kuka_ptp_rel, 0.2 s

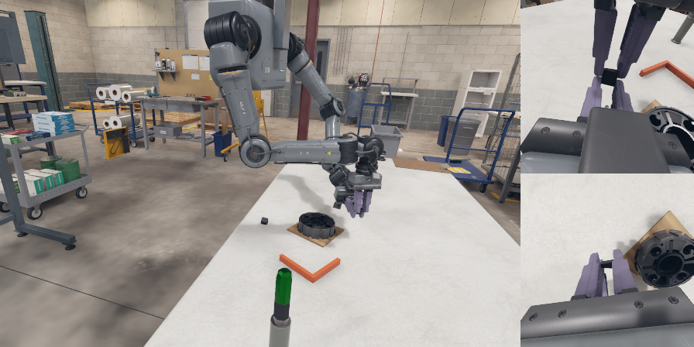R joints 11 -1 -26 88 -9 -98 -89, 459 -70 124, 5 -7 -100, -83 -56 0, 19. L joints 39 25 -108 74 29 8 53, 448 -52 94, 48 -83 -27, -87 -50 -1, 19. Torso joints 557. Base. Camera 509 -1004 549, -39 85 -34, 90 43 4

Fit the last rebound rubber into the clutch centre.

R: GRIP(11.0)
L: GRIP(31.8)
